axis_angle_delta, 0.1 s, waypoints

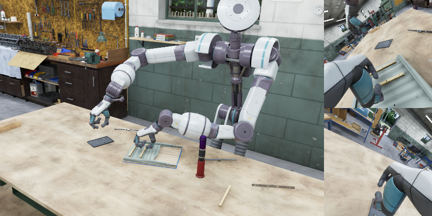R 704 -556 904, 0 0 -100, 94 -34 0, 7, tips 24 39 133, 27 78 135, 9 54 93. L 590 -305 797, 3 -6 -100, -49 87 -7, 8, tips 24 -37 134, 27 -77 136, 9 -54 92. Base. Camera 1833 665 1608, -78 -53 -33, -57 82 3

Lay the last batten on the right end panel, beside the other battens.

right position: 0.0 0.0 -0.1; rotation: -0.71 0.24 0.66 0.3; gripper: 0.7; thumb: 0.0 0.0 0.0; index: 0.0 0.0 0.0; middle: 0.0 0.0 0.0
left position: 0.7 -1.0 0.9; rotation: 0.22 0.22 0.95 0.4; gripper: 0.7; thumb: 0.1 0.0 0.1; index: 0.0 0.0 -0.1; middle: 0.0 0.0 -0.1
base: 0.0 -0.1 0.0
